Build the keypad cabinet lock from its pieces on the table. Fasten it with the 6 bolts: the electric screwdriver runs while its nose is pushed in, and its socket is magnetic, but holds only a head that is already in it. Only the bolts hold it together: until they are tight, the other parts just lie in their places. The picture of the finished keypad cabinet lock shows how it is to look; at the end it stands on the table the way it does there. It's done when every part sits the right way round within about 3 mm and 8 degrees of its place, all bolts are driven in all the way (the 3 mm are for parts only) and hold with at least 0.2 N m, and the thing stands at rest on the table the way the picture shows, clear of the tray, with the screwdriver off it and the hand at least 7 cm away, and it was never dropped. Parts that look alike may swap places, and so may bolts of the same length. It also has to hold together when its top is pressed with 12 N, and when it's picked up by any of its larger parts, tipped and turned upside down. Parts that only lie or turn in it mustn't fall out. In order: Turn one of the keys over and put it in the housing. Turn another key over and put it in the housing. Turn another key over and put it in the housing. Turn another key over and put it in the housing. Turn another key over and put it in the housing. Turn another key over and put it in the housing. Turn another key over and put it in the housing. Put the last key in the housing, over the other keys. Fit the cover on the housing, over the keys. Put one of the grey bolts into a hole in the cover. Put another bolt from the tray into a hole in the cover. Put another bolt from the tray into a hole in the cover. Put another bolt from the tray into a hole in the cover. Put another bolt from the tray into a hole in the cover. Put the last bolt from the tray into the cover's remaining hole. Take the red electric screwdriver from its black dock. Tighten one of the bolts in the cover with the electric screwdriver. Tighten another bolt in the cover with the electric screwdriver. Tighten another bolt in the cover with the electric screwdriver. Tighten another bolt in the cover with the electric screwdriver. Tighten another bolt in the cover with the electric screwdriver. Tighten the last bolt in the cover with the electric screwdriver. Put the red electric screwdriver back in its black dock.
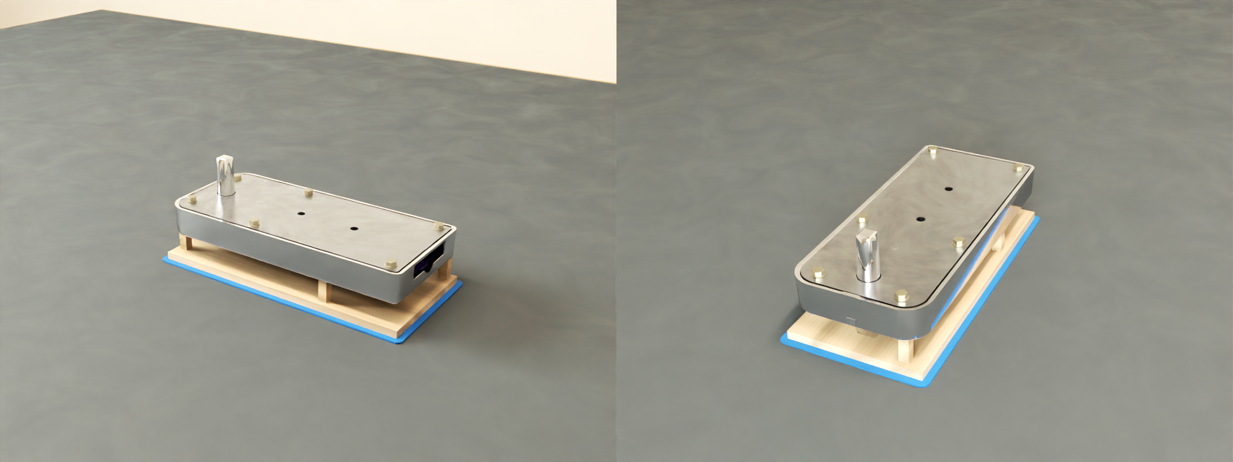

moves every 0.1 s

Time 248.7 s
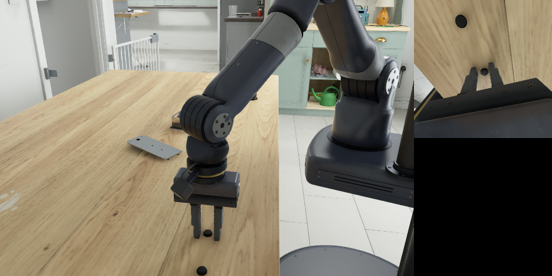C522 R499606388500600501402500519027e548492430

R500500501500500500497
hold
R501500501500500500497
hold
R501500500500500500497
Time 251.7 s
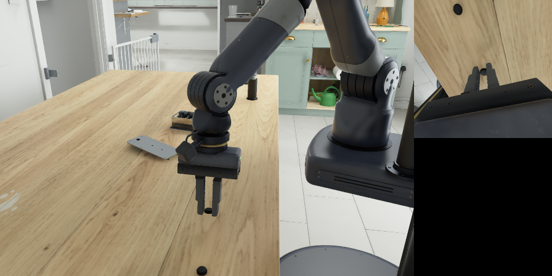C522 R500598398496599485402500522017e553481442

R502489545484503504500
R502493548483503504500
R502496549483503504500
R502498549483503505500
R502499549484503505500
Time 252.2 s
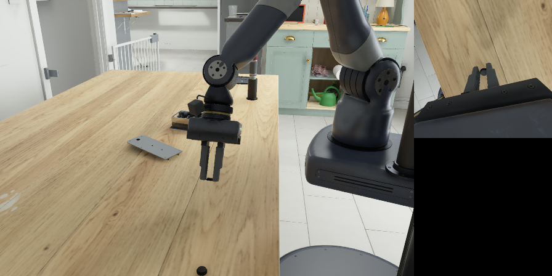C522 R500594423488589456404500527017e555473462

R502498549484503505500
R502498550483503506500
R503499550484502506500
R504499550484502506500
R503502546484503506500
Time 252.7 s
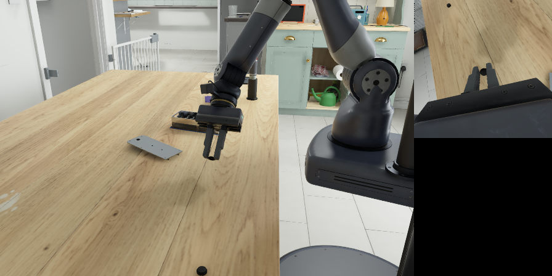C522 R501594450477570432405500532017e550476484

R503507544485503506500
R503512537487502505500
R502516527490502504500
R502515517493501503500
R502512511
